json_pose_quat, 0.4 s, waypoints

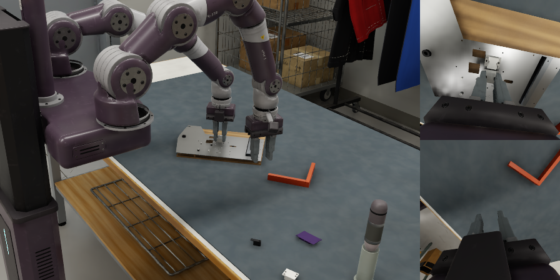R 470 -216 153, 1 0 -100, 96 -28 1, 35. L 580 122 43, 0 -1 -100, 70 -71 0, 19. Base. Camera -415 -1152 845, 53 72 -45, 81 -59 2
{"right": {"position": [0.470, -0.216, 0.153], "rotation": [0.003, 0.799, 0.601, 0.002], "gripper": 0.035}, "left": {"position": [0.580, 0.122, 0.043], "rotation": [0.002, 0.925, 0.379, -0.003], "gripper": 0.019}, "base": [0.000, 0.000, 0.000]}

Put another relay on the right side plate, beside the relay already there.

{"left": {"position": [0.581, 0.122, 0.039], "rotation": [0.002, 0.925, 0.379, -0.002], "gripper": 0.013}}
